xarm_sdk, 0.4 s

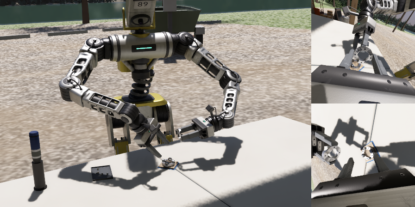R 483 -43 843, -3 62 -79, 50 -67 -55, 58. L 465 46 883, 1 -98 -18, -100 -2 6, 52. Base. Camera 1839 -477 1435, -92 28 -27, 30 95 -3
right.set_servo_cartesian([482.5, -42.9, 842.6, -145.1, -16.8, 25.7])
right.set_gripper_position(445)
left.set_servo_cartesian([464.7, 46.4, 883.1, 161.6, -79.1, -70.7])
left.set_gripper_position(403)
base.move(0.0, 0.0, 0.0)

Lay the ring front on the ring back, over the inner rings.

right.set_servo_cartesian([478.4, -57.2, 866.5, -115.0, -11.8, 8.2])
right.set_gripper_position(514)
left.set_servo_cartesian([473.9, -6.4, 888.4, 181.1, -89.7, -91.5])
left.set_gripper_position(309)
